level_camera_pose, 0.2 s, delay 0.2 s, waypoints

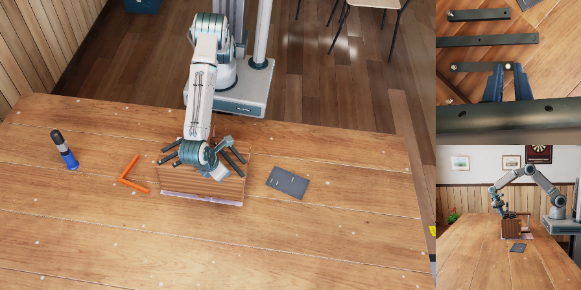R 24 979 634, 38 88 30, 61 1 -79, 13. Base. Camera 1937, 0 80 60, 100 0 0
R506745409538588530561501421013 B500500500

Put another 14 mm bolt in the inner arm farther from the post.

R508740409
